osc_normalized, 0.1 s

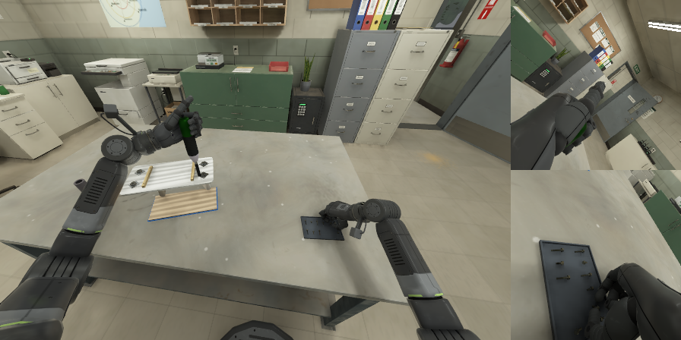R 518 -235 762, 5 -5 -100, 65 76 0, 3, tips 17 34 106, 18 60 107, 6 43 74, -10 40 66, -21 39 59. L 539 217 1163, 5 -100 6, -99 -5 -9, 0, tips 66 -95 79, 22 -44 80, 5 -41 79, -11 -38 77, -29 -46 78. Base. Head 7 38. Camera 104 12 1379, 75 10 -65, 13 -99 -1

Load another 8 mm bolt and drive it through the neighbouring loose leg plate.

[0.000, -0.002, -0.008, 0.000, 0.000, 0.000, 0.95, 0.000, 0.000, 0.000, 0.000, 0.000, 0.000, 0.000, 0.000, 0.000, 0.000, 0.000, 0.000, 0.000, 0.000, 0.000, -0.004, -0.004, 0.021, 0.000, 0.000, 0.000, 0.99, 0.000, 0.000, 0.000, 0.000, 0.000, 0.000, 0.000, 0.000, 0.000, 0.000, 0.000, 0.000, 0.000, 0.000, 0.000, 0.000, 0.000, 0.000, 0.000, 0.000]
